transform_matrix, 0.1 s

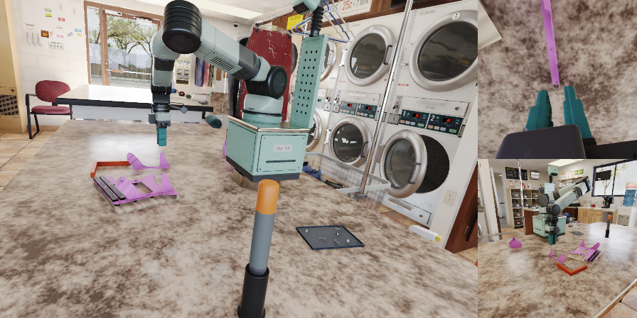R 338 -213 109, -3 -2 -100, 8 -100 2, 18. Camera 500 835 371, -42 -86 -28, -91 41 10
matrix: 0.997 0.077 -0.030 0.338 0.076 -0.997 -0.020 -0.213 -0.032 0.017 -0.999 0.109; gripper: 0.018

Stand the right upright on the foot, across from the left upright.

matrix: 1.000 0.006 -0.007 0.334 0.006 -1.000 0.008 -0.214 -0.007 -0.008 -1.000 0.098
